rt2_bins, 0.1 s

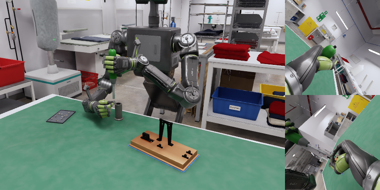R 449 5 138, -27 93 25, 96 26 5, 0, tips 17 39 106, 19 52 108, 7 43 71, -10 41 63, -22 40 57. L 479 -58 353, 49 -87 8, -86 -50 -14, 0, tips 35 -62 104, 20 -35 70, 5 -35 71, -9 -30 67, -21 -29 65. Base. Camera 1270 567 562, -83 -42 -36, -46 89 1

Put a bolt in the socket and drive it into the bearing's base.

0 128 128 128 128 128 128 255 128 128 128 128 128 128 128 128 128 128 128 128 128 128 128 128 128 127 128 128 128 255 128 128 128 128 128 128 128 128 128 128 128 128 128 128 128 128 128 128
